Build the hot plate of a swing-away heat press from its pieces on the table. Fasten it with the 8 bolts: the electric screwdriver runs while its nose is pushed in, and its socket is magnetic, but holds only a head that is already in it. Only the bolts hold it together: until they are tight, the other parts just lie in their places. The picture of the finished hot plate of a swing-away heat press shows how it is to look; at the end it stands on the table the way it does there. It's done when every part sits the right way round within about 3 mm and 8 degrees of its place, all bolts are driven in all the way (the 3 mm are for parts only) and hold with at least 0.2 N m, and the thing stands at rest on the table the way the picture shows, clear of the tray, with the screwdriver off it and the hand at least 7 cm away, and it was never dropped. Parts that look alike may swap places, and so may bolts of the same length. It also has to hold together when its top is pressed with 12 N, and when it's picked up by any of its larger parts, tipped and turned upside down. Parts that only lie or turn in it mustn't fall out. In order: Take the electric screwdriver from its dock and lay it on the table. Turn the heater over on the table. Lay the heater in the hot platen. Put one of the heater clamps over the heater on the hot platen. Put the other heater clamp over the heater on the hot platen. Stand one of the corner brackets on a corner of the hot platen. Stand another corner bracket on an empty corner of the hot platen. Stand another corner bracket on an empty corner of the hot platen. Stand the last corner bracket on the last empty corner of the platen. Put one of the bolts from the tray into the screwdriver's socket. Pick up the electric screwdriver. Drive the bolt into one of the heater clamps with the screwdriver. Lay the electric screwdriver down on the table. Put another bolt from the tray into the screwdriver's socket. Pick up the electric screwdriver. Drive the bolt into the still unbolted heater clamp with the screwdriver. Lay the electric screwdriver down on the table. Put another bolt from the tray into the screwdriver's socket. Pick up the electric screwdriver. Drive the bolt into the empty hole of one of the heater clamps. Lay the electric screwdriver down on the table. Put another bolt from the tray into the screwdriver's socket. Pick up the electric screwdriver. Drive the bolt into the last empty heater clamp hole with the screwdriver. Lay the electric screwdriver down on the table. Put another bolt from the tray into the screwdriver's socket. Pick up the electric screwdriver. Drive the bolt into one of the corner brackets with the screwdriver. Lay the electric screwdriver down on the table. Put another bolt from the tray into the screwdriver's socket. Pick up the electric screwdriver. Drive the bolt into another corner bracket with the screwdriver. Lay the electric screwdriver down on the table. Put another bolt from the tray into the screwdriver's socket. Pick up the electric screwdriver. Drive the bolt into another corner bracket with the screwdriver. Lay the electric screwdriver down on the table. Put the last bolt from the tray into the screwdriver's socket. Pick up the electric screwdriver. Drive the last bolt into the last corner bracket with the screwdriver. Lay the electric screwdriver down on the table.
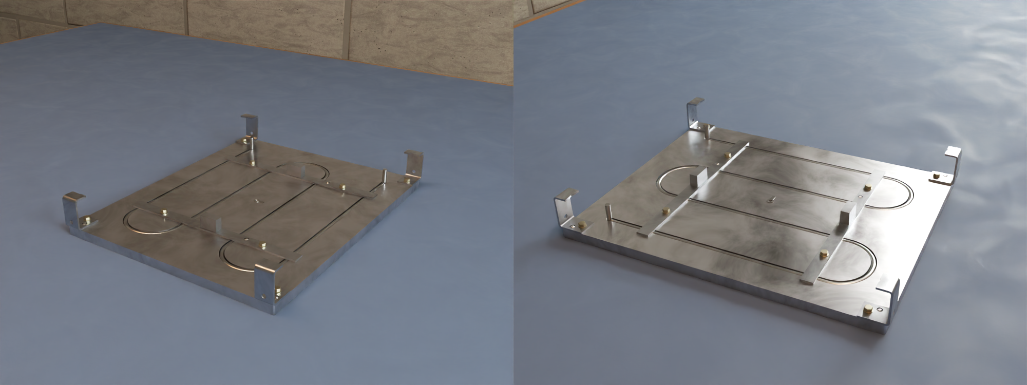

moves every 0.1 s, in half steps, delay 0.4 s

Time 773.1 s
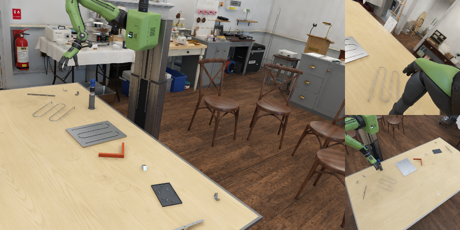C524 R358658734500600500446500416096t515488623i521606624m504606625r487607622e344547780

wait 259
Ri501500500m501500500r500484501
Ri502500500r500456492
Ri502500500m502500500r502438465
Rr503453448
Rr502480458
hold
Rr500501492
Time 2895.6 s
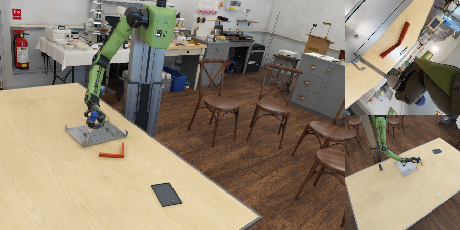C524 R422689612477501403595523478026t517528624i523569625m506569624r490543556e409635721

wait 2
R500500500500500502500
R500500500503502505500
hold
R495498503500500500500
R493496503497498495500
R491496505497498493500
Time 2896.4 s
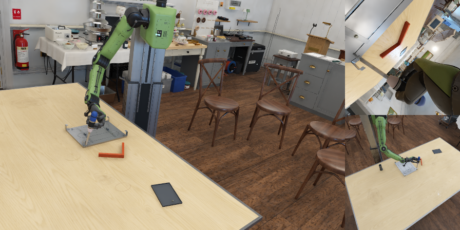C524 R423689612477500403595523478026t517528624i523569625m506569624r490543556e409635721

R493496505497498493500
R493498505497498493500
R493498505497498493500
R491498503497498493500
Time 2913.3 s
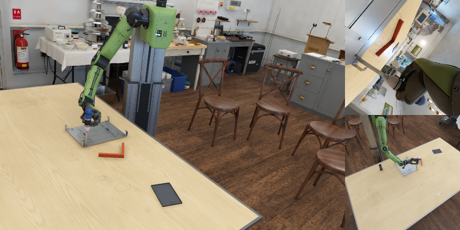C524 R417688615481498402598504481026t516528623i523569625m506569624r490543556e409635718

R500502500
R500504500500502500500t504537484
R500506500i499480494
hold
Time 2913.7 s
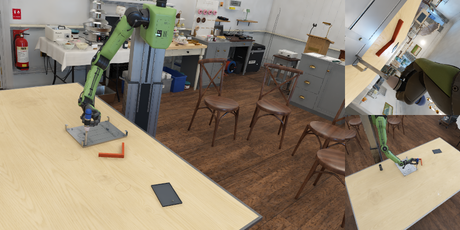C524 R416689615481498402598504481026t515528624i523569625m506569624r490543556e409635717

R500508500t504538483i498481494
hold
R498508502
R498508502502502500500
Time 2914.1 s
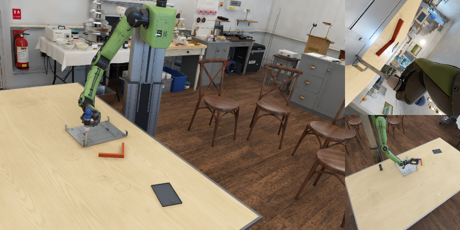C524 R416689615481497402598503481026t515527624i523568625m507568624r490543556e410635717

R498508502
hold
hold
hold
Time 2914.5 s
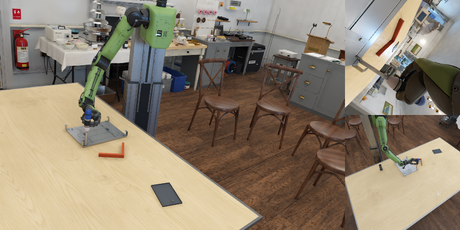C524 R417689614480497402598503480026t515527624i523568625m507568625r490543556e411636716

R498508502
hold
R497508504t505538483
hold
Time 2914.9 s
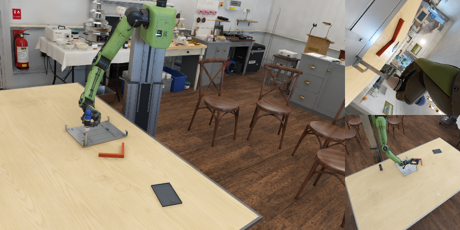C524 R417690614480497402598503480026t515527624i523568625m507568625r490543556e411636716

hold
R498508502
Rt506538483
R500508502
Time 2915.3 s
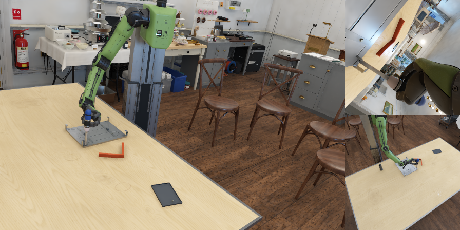C524 R417690614480497402598503480026t515527624i523568625m507568625r490543556e411636716

hold
hold
R498508502
hold
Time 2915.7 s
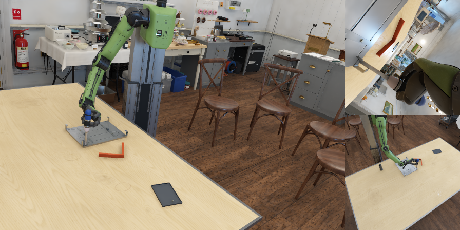C524 R416690614480497402598503480026t515527624i523568625m507568625r490543556e411636716

hold
hold
R500508502
hold
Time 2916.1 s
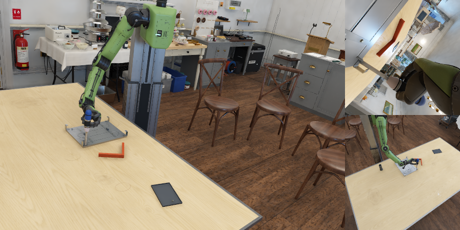C524 R417690615480497402598503479026t515527624i523568625m507568625r490543556e411636716

R498508502
hold
R496508501502502500500
hold
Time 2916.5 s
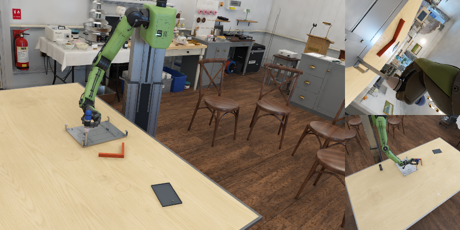C524 R417690615479497402598503479026t515527624i523568625m507568625r490543556e411636716

R498508502t507538483
hold
hold
R497510504i499484495m499486495
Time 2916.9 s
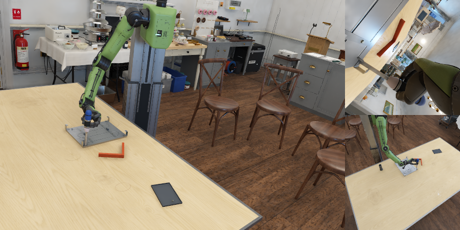C524 R417690615479497402598503479026t515527624i523568625m507568625r490543556e412636715

Rt506541481m499485494
hold
hold
Rt506539482i498482494m499483493
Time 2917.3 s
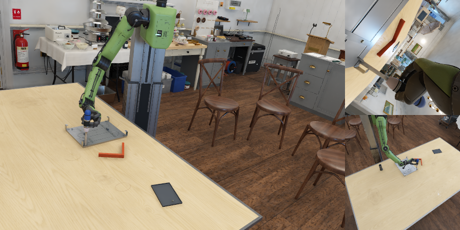C524 R416690615479497402598503479026t516525625i523566625m507566624r490543556e411636716

hold
hold
Rt507539482
hold
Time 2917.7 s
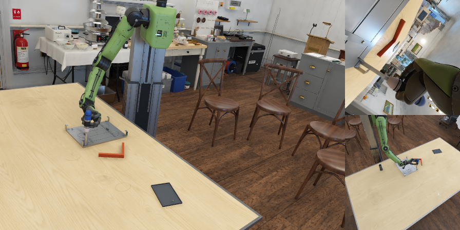C524 R417691615479497402598503479026t515527624i524567625m506567624r490543556e412636715

hold
hold
hold
hold
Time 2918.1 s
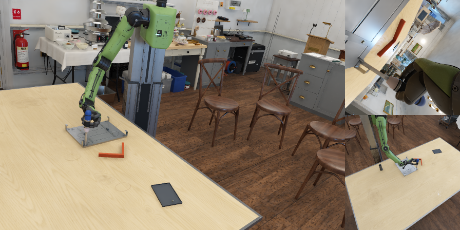C524 R417691615479497402598503479026t515527624i524567625m506567624r490543556e412636715

hold
hold
hold
R497506504t507536485i498483495m499484494
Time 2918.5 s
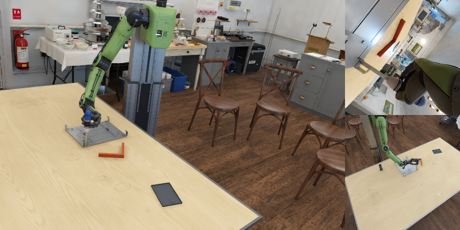C524 R417691615479497402598503479026t515527624i524567625m506567624r490543556e412636715

R498502502502500500500t507534485i498484495m499485494
R496498501t506533487i498485496m500486495
R498494502502498500500t506532487
R500490502500498500500t506532488i499485496
R500488502500496500500t505531488
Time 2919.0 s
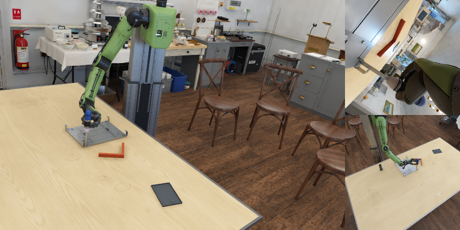C524 R417691615479497402598503479026t515527624i523567625m505567625r490543556e412636715

R502484502500496500500
R506478501500496500500t503530489m499486495
R508480503500496500500
R506484503500496500500m499487495
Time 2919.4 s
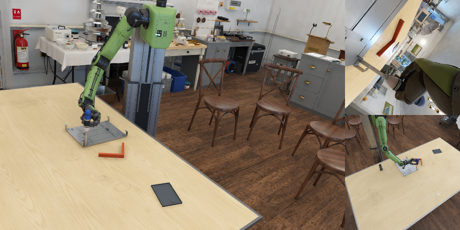C524 R416689615481498402598503481026t517527624i524568626m507568625r490543556e410635717

R504488503t500530488m499488495
R502492502498498500500i498485495
R502494502t500530489
hold
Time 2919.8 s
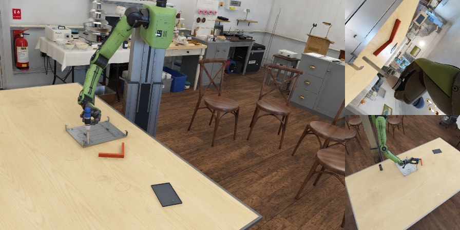C524 R417686615484498401599504484026t520527624i524569626m507567625r490543556e407634719

R502498500500500500500t499530489
hold
hold
hold
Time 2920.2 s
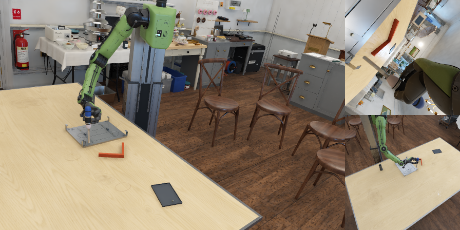C524 R418685615485498401599503485026t519527624i524569626m506567625r490543556e406633719

Ri498485496
hold
Rt500530489
hold
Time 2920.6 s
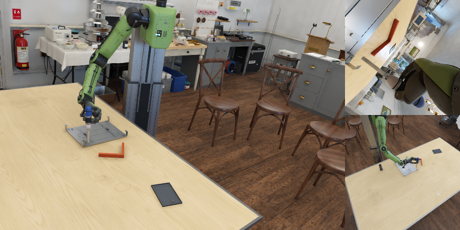C524 R418685615485498401599503485026t518527624i524569625m506568625r490543556e406633719

Rt499529489
hold
hold
hold
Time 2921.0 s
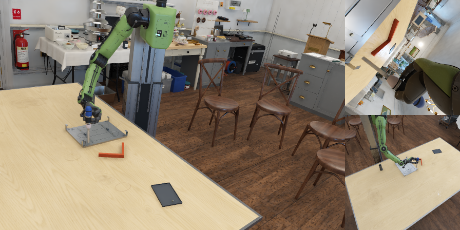C524 R418685615485498401599503485026t518527624i523569626m506568625r490543556e406633719

hold
Rm499486495
hold
hold
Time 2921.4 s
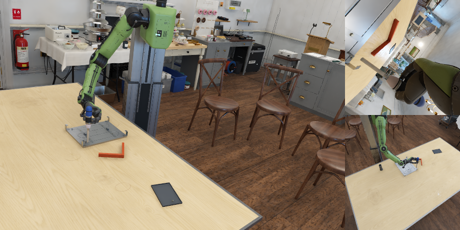C524 R418685615485498401599503485026t517528624i523569626m506568625r490543556e406633720

Rt500529489
hold
hold
hold
Rt500529489
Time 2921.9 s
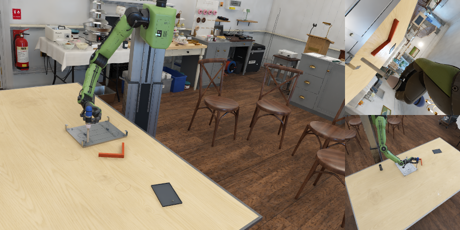C524 R418685615485498401599503485026t517528624i523569626m506568625r490543556e406633720

hold
hold
hold
hold
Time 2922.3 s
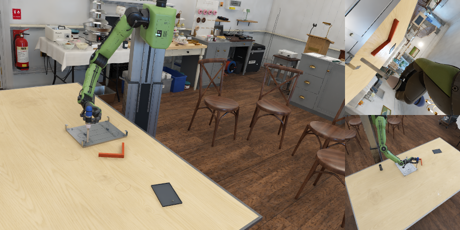C524 R418685615485498401599503485026t516528624i523569626m506568625r490543556e406633720

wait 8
Rt500529489m500485494
hold
hold
Rt500528489
hold
hold
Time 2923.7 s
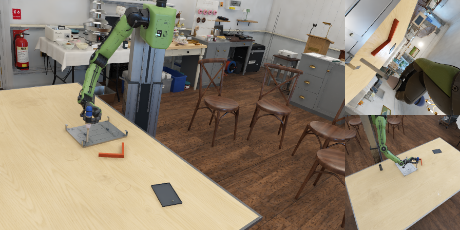C524 R418685615485498401599503485026t516528624i523569626m506568625r490543556e406633720

Rt501529489
Ri499486496
hold
hold
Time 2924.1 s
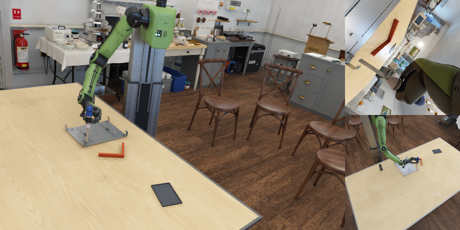C524 R418685615485498401599503485026t515527624i523569626m506568625r490543556e406633720

hold
hold
R500496500
R502480500500496500500t502529489
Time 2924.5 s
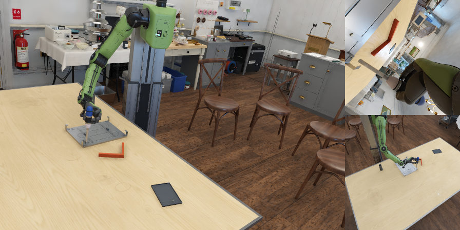C524 R418685615485498401599503485026t515527624i524568626m506568625r490543556e406633720

R500462500500490500500
R474448500510486502500
R443446500522486502500
R428458506530488501500
R429478512535494500500
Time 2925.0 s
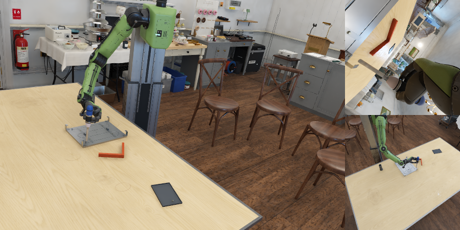C524 R418682615487498401599503487026t515527624i524568626m506568625r490543556e405633720

R438494518536500500500
R446502519536506500500
R450508522537510498500
R451512524535514498500
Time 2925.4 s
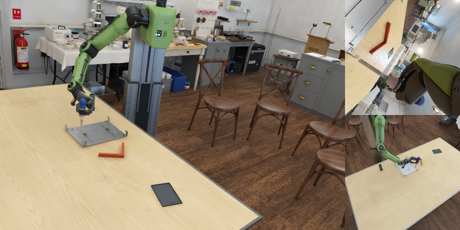C524 R407674616496514401600505497026t515527624i524568626m506568625r490543556e390620720

R453516524533516496500t502529489
R455516525531518495500
R457518525531520495500
R461516526530522493500
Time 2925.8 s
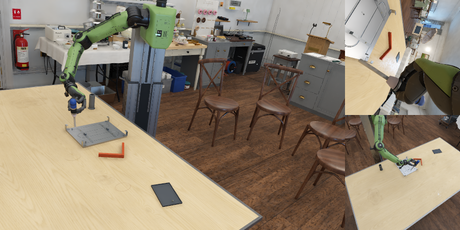C524 R395676620492540409600505494026t515527624i524568626m506568625r490543556e380607719

R463518526528524493500
R463518528526526492500
R464520530524528492500t503529489
R468520531522528490500
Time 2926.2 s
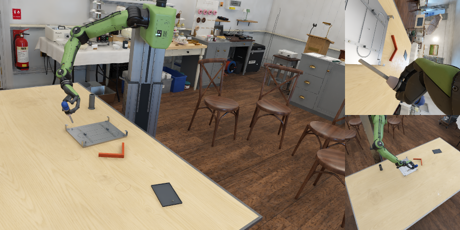C524 R386680626483560422598504482026t516527624i524568626m506568625r490543556e376599718

R470518531522530490500
R470518531520530489500
R473518530518530489500
R472516532518532489500
